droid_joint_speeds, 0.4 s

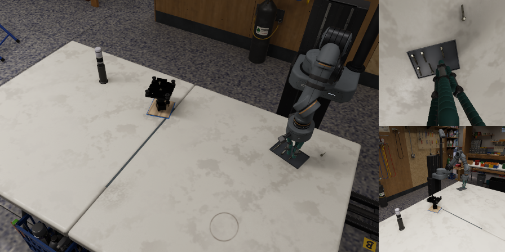R joints -18 23 32 120 -6 42 150, 490 40 38, -14 6 -99, -18 98 8, 15. Torso joints 678. Base. Camera 1524 28 1098, -64 -30 -71, -46 89 4

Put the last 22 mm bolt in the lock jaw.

[-0.02, 0.01, 0.13, 0.00, 0.03, -0.12, 0.04, 0.88, 0.000, 0.000, 0.000, 0.000]
